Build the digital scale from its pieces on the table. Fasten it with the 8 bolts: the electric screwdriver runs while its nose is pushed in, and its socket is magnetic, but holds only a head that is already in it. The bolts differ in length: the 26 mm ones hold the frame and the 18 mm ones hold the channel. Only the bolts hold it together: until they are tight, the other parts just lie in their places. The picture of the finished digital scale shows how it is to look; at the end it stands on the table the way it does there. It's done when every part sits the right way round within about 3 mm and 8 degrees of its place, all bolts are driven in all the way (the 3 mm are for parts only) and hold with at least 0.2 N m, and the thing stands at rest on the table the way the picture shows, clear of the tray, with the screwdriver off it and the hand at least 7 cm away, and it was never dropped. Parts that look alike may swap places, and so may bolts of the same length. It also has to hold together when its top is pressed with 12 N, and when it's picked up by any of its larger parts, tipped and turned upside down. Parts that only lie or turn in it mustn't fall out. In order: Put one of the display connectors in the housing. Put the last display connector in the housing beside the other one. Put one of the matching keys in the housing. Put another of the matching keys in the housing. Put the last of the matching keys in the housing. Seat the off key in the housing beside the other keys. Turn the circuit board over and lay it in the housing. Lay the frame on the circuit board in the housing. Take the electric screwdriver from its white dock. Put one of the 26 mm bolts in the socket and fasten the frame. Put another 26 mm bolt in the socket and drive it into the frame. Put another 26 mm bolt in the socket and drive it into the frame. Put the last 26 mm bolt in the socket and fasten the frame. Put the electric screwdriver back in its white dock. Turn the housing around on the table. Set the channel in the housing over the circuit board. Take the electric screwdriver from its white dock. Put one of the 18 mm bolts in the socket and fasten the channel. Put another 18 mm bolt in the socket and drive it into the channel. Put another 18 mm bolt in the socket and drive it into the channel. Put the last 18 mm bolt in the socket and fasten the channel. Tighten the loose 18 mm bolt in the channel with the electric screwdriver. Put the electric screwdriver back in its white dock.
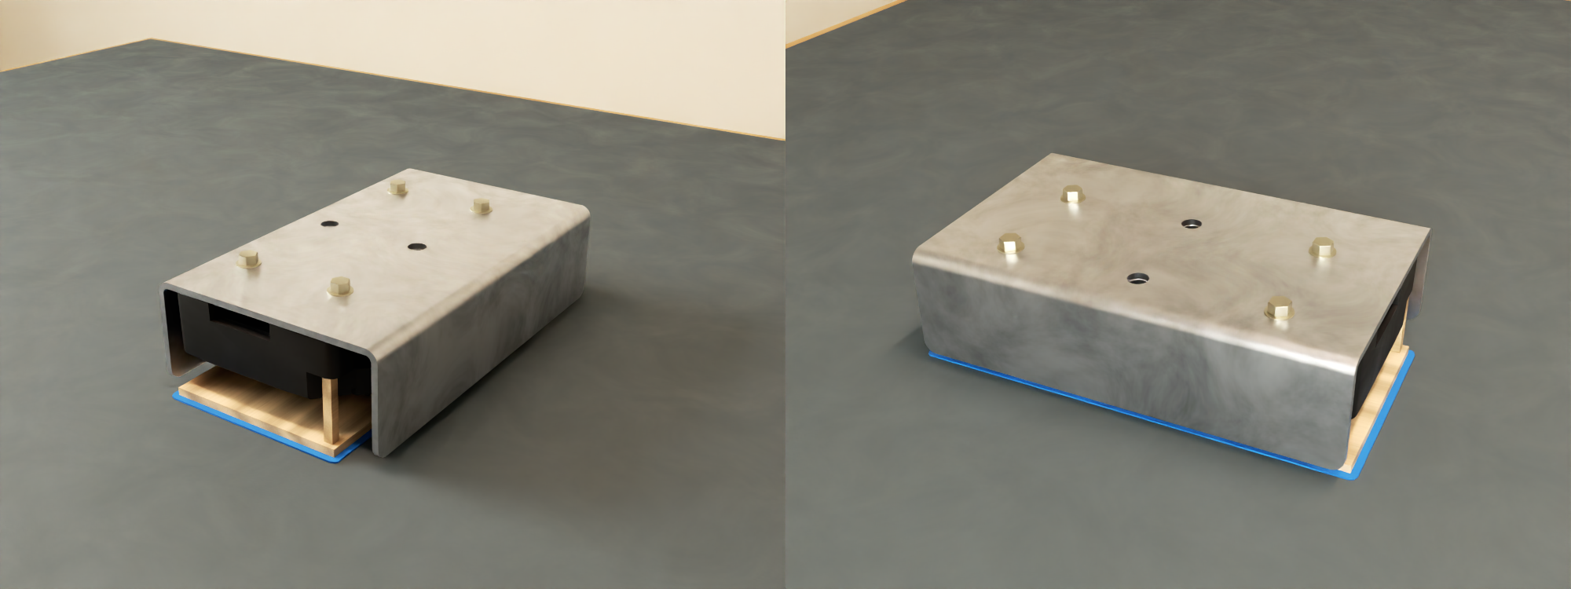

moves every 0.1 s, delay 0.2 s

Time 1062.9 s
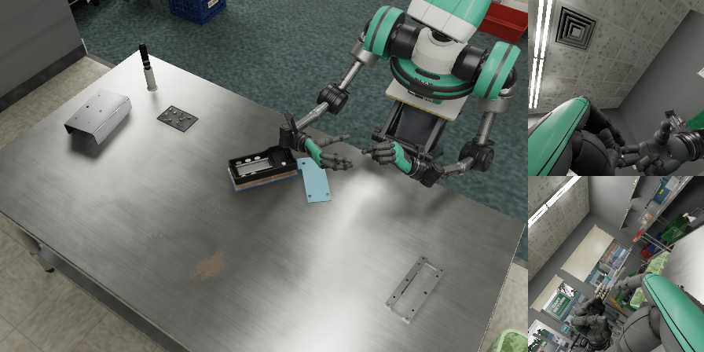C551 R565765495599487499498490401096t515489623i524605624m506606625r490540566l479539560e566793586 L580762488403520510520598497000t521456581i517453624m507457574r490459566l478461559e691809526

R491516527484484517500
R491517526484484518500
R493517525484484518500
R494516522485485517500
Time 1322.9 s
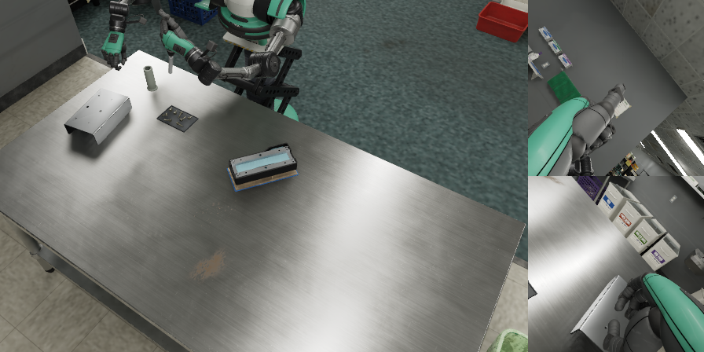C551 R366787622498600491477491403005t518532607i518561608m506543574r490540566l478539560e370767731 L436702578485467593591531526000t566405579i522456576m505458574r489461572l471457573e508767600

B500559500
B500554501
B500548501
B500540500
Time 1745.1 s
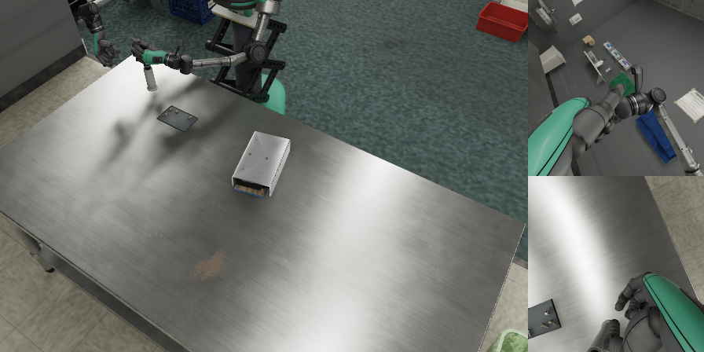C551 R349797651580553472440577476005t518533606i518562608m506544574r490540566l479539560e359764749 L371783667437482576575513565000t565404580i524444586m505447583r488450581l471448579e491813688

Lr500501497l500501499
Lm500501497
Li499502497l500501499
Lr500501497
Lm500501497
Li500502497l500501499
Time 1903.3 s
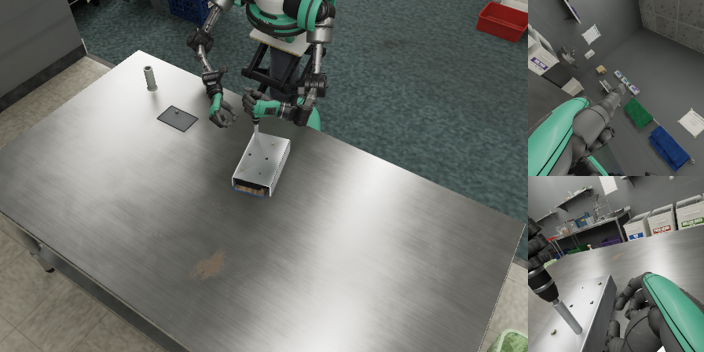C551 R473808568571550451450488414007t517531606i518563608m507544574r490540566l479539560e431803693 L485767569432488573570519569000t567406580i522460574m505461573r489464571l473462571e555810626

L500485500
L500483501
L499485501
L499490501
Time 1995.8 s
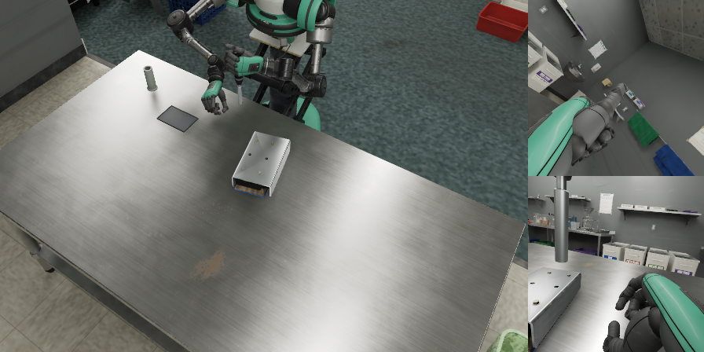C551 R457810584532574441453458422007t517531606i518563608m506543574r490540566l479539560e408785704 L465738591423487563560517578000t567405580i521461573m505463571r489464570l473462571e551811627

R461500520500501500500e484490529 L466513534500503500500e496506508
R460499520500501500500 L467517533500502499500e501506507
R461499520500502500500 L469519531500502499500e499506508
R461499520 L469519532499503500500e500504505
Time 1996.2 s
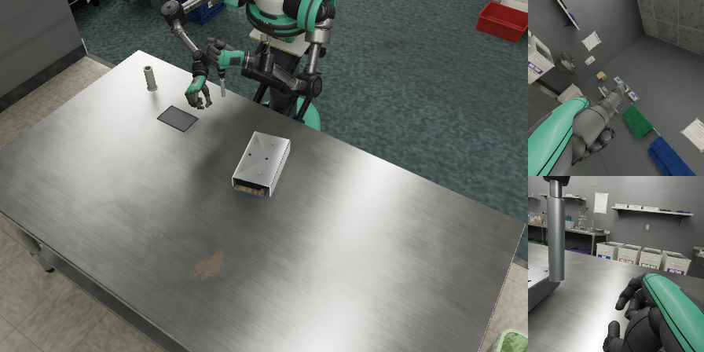C551 R439810592530574440452458423007t517531606i518563608m506543574r490540566l479539560e401781717 L449743606426487566564518575000t567405580i521461573m505463571r489464570l473463571e548814631

R460501519501501500500 L468520533e500502503
R461501518501501500500 L469520532500502499500e499500501
R463500517500501500500 L470520530500502499500e496500501
R470500514500501500500 L478520522500502499500e500499498
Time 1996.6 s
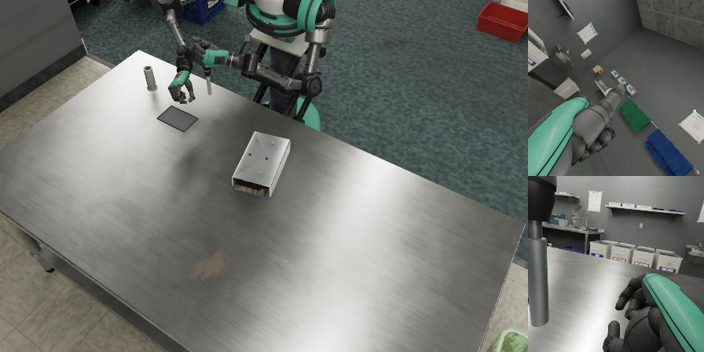C551 R422810600529575440450458424007t517531606i518563608m506543574r490540566l479539560e397776729 L435752620429487569566518573000t567405580i521461573m505463571r489464570l473463571e547815633

R479499510 L488519512
R489498505 L496514503e504502501
R496499502 L500505501
hold
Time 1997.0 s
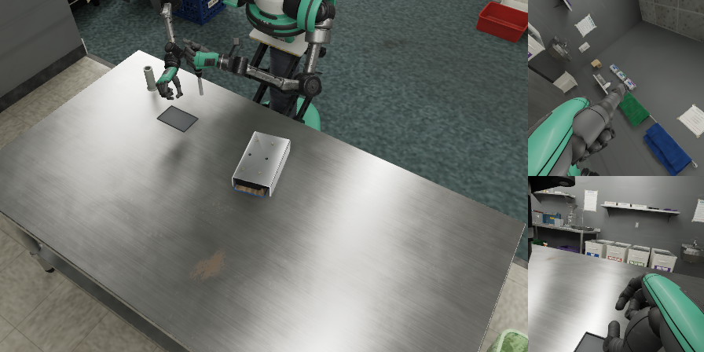C551 R412810605528575440449458425007t517531606i518563608m506543574r490540566l479539560e396773735 L428760626430487570568517571000t567405580i521461573m505463571r489464570l473463571e547816634

hold
L500499500499500500500
hold
hold
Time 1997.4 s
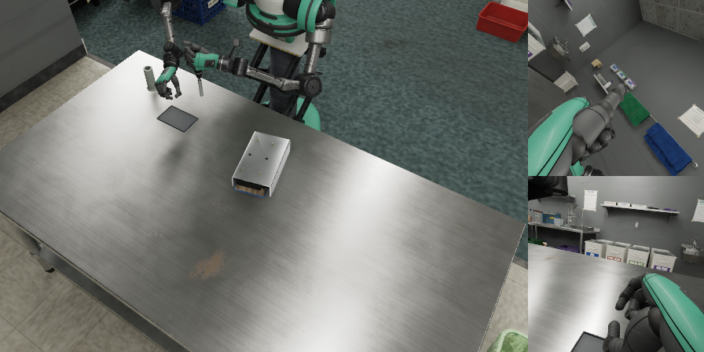C551 R411810605528575440449458425007t517531606i518563608m506543574r490540566l479539560e396773735 L428761626430487570568518571000t567405580i521461573m505463571r489464570l473463571e547816634

R502496501e504509502 L500494502
R503487501499501501500e510516505 L501486503499500500500e498489505
R501479501e515515505 L501478503e497481509
R500479501e518512503 L501479502e498478511
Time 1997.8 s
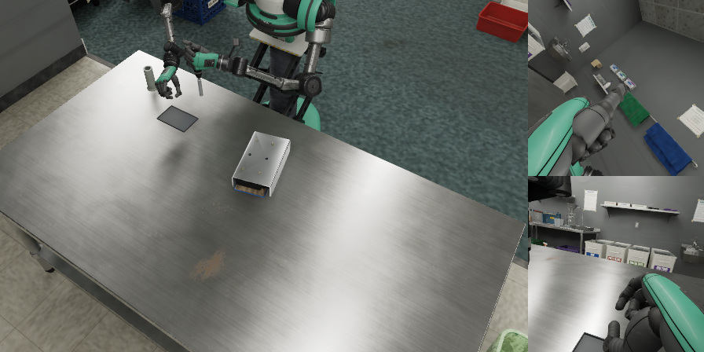C551 R412808605527575439449458425007t517531606i518563608m506543574r490540566l479539560e398776736 L428758626430487570568518571000t567405580i521461573m505463571r489464570l473463571e547814635

R500488501e519515501 L500487500e498483510
R500499500501500499500e517522500 L499497498500500499500
hold
hold
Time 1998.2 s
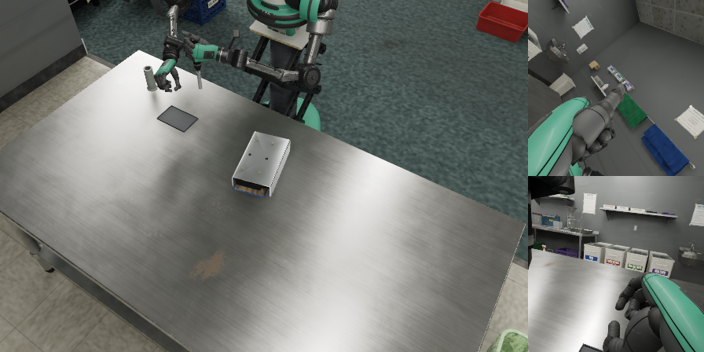C551 R412802605528575439449458425007t517531606i518563608m506543574r490540566l479539560e405783737 L428752627430487570568518571000t567405580i521461573m505463571r489464570l473463571e546806639

hold
hold
hold
hold
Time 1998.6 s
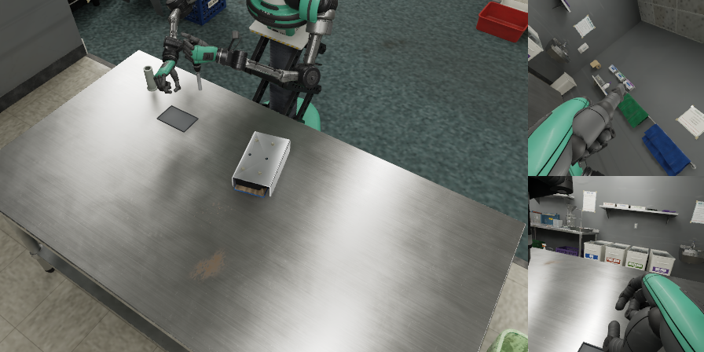C551 R412802605528575440449458425007t517531606i518563608m506543574r490540566l479539560e406784737 L428752626430487570568518571000t567405580i521461573m505463571r489464570l473463571e546807638

B500499500
B500494500
B500485500
B500474500
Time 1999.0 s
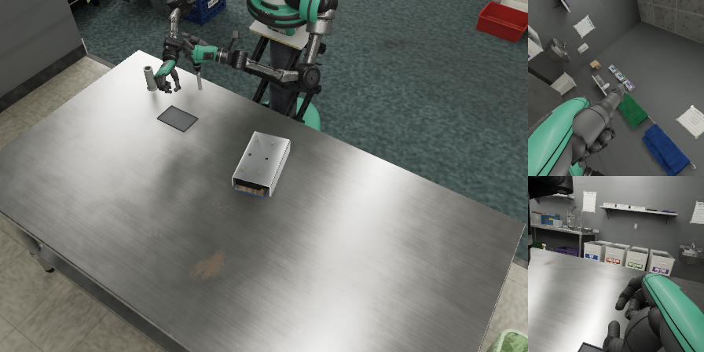C551 R411802605527575440449458425007t517531606i518563608m506543574r490540566l479539560e405784738 L428752626430487570568518571000t567405580i521461573m505463571r489464570l473463571e545807639

B500465500
B499458500
B499452500
B500448501
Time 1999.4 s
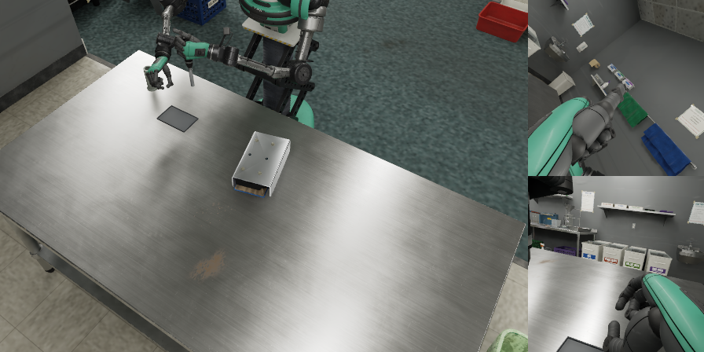C551 R399802613528575440449458425007t517531606i518563608m506543574r490540566l479539560e393784746 L415752635430487570568518571000t567405580i521461573m505463571r489464570l473463571e533807647

B500444501
B499442500
B499442500
B500444500
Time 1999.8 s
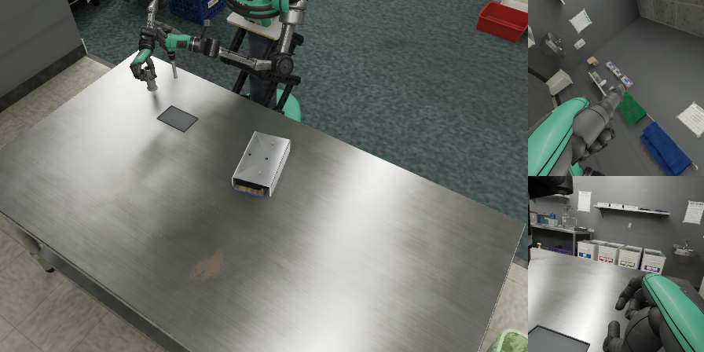C551 R379802627528575440449458425007t517531606i518563608m506543574r490540566l479539560e373784759 L396752648430487570568518571000t567405580i521461573m505463571r489464570l473463571e513807661

B500448500
B499454500
B499460500
B500468500
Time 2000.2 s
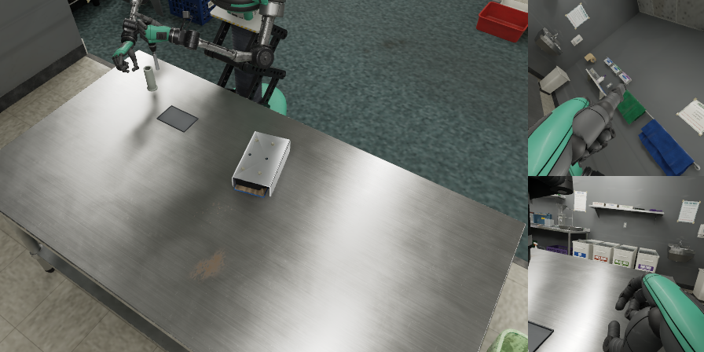C551 R360802640528575440449458425007t517531606i518563608m506543574r490540566l479539560e354784772 L376752661430488570568518571000t567405580i521461573m505463571r489464570l473463571e494807673

B500477500
B500487500
hold
hold
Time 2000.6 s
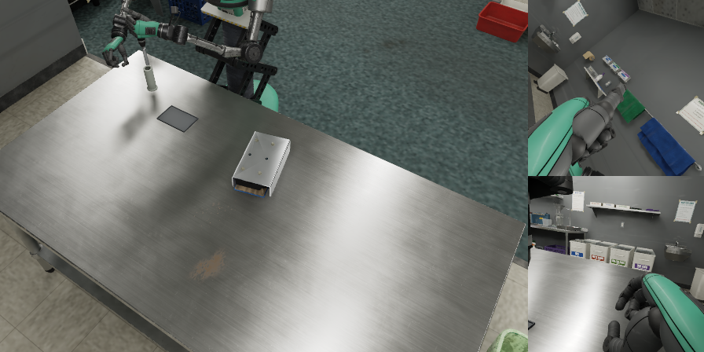C551 R351802646528574439449458425007t517531606i518563608m506543574r490540566l479539560e345784778 L367752667430488570568518571000t567405580i521461573m505463571r489464570l473463571e485807679

hold
hold
hold
hold
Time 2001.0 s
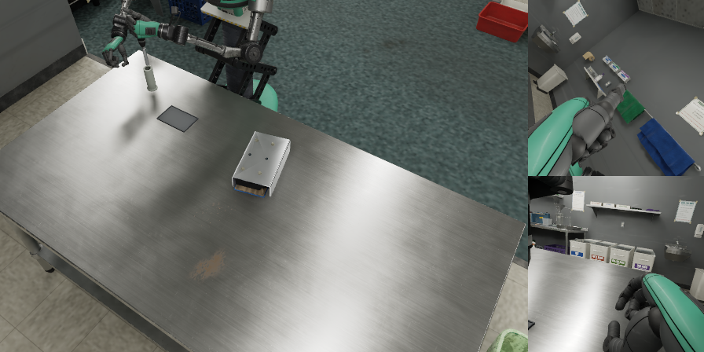C551 R352802645528575440449458425007t517531606i518563608m506543574r490540566l479539560e345784778 L368752667430487570568518571000t567405580i521461573m505463571r489464570l473463571e485807679

hold
hold
hold
hold
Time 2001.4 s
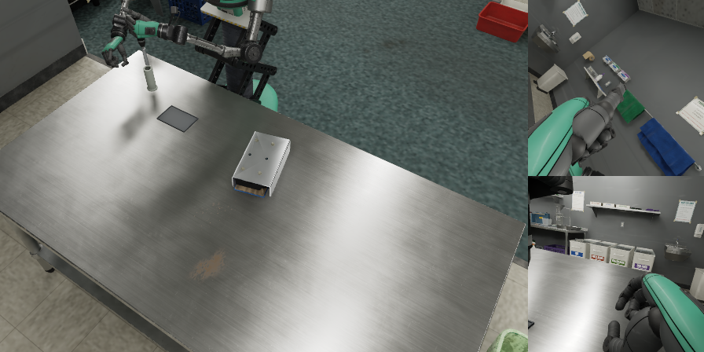C551 R352802645528575440449458425007t517531606i518563608m506543574r490540566l479539560e345784778 L368752667430487570568518571000t567405580i521461573m505463571r489464570l473463571e485807679

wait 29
L500503501
L498511501e506499496
L497519501e509500496
L499524500
L500528501e510504503
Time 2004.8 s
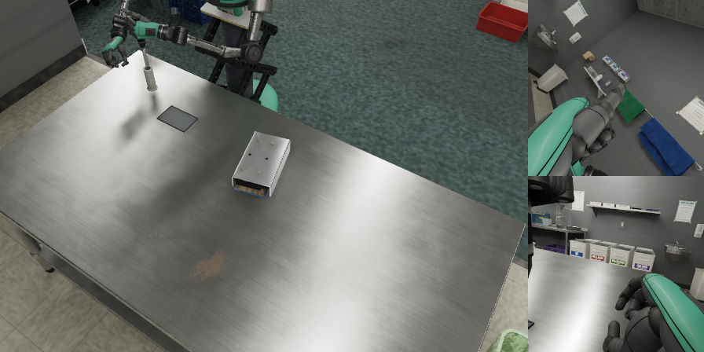C551 R352802645528575440449458425007t517531606i518563608m506543574r490540566l479539560e345784778 L367756667430488570568518571000t567405580i521461573m505463571r489464570l473463571e487807679

L501528502
L501529500e506507509
L500527500e505505507
L500524500e505502504
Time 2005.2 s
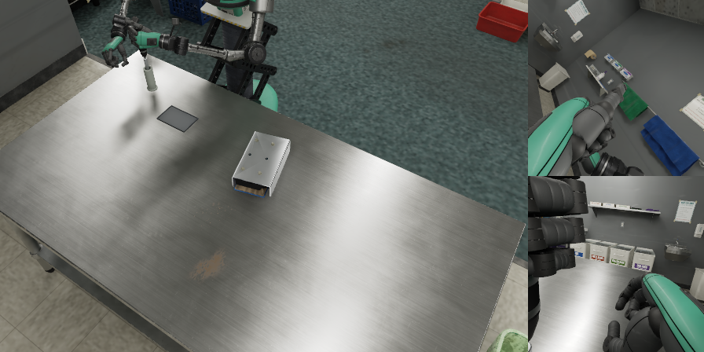C551 R352802645528575440449458425007t517531606i518563608m506543574r490540566l479539560e345784778 L367768667429487570568518572000t567405580i521461573m505463571r489464570l473463571e490810682

L500520500
L500514500
hold
L500500500499500499500
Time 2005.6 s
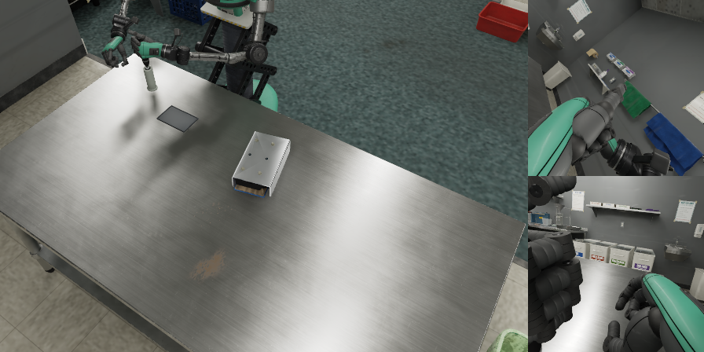C551 R352802645528575440449458425007t517531606i518563608m506543574r490540566l479539560e345784778 L367778667429487570568518572000t567405580i521461573m505463571r489464570l473463571e491811685

hold
hold
hold
hold
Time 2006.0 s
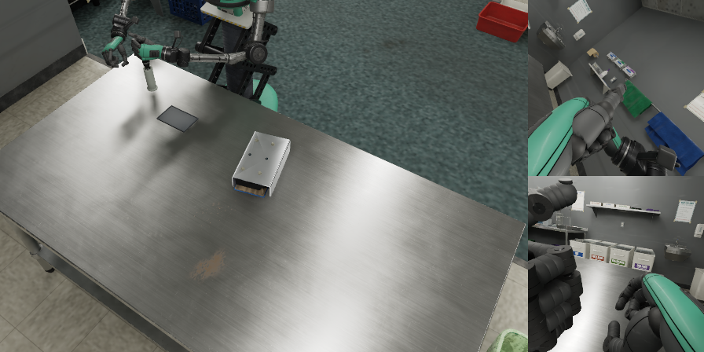C551 R352802645528575440449458425007t517531606i518563608m506543574r490540566l479539560e345784778 L367779667429488570568518571000t567405580i521461573m505463571r489464570l473463571e491811685

hold
L500501501
L501503501e503499497
L501504500e504499495
L500504500e503499495
L500504500
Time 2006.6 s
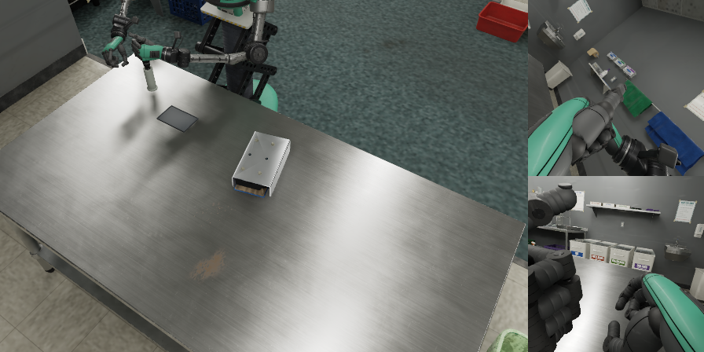C551 R352802645528575440449458425007t517531606i518563608m506543574r490540566l479539560e345784778 L367780667429488570568518571000t567405580i521461573m505463571r489464570l473463571e492811684

L500503500
L500503500
L500504500
L500504500
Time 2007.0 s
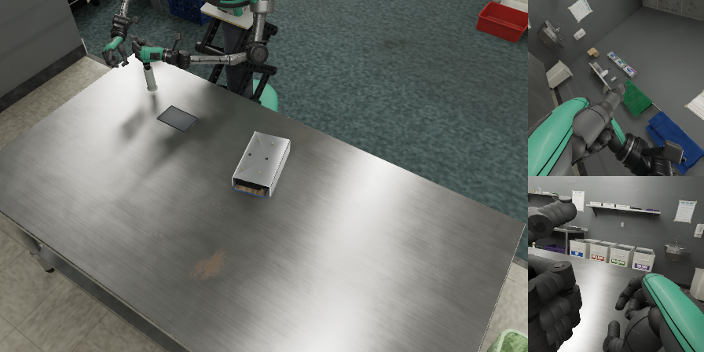C551 R352802645528575440449458425007t517531606i518563608m506543574r490540566l479539560e345784778 L367782667429488570568518571000t567405580i521461573m505463571r489464570l473463571e492812685

L500505501
L500499500
L500499500
hold
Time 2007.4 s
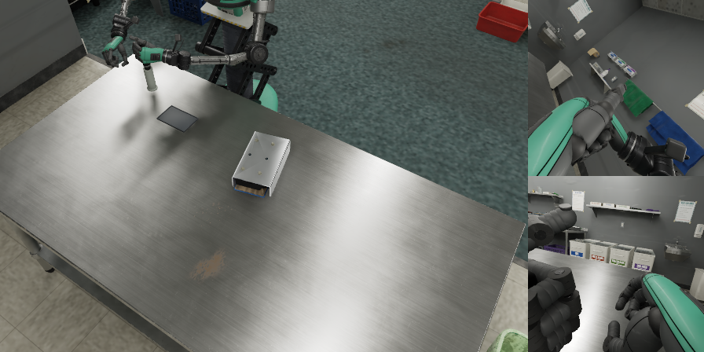C551 R352802646528575439449458425007t517531606i518563608m506543574r490540566l479539560e345784778 L367783667429489570568518571000t567405580i521461573m505463571r489464570l473463571e492812685

hold
hold
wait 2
Lt498499500m500499495r500500496
Li500498502m500497501r500497501l499498501
